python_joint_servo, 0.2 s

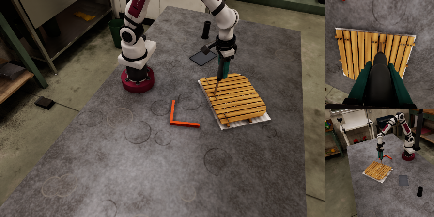R joints -2 19 110 -5 50 -53, 401 35 175, 16 10 -98, -58 82 -1, 34. Camera 403 -648 745, -23 56 -79, 93 38 0
arm.servo_j([-0.027, 0.330, 1.912, -0.083, 0.867, -0.918])
arm.gripper.move(0.034)

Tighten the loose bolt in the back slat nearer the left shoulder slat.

arm.servo_j([-0.025, 0.334, 1.916, -0.080, 0.858, -0.920])
arm.gripper.move(0.025)
